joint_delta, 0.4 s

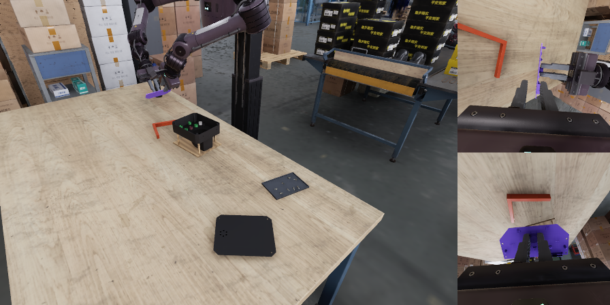R joints 73 45 -109 95 -29 13 -125, 455 -52 928, 0 66 -75, -99 9 7, 13. L joints 73 49 -102 100 -34 15 -41, 454 43 980, -1 -71 -71, -1 -71 71, 22. Torso joints 863. Base. Camera 958 1143 1394, -53 -64 -55, -78 63 1

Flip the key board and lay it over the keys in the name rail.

R491480505501533504457488 L500499500499500499500500 B500500500
